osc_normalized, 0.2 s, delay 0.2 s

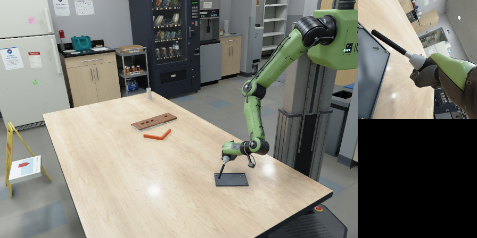R 33 -502 51, -60 3 -80, -45 -84 30, 0, tips 35 64 102, 20 38 68, 5 37 67, -9 34 61. Base. Camera 1153 -919 778, -91 15 -40, 18 98 -4

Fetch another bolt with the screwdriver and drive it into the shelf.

[0.015, 0.006, -0.026, 0.010, -0.003, -0.014, 1.00, 0.000, 0.000, 0.000, 0.000, 0.000, 0.000, 0.000, 0.000, 0.000, 0.000, 0.000, 0.000, 0.000, 0.000, 0.000]
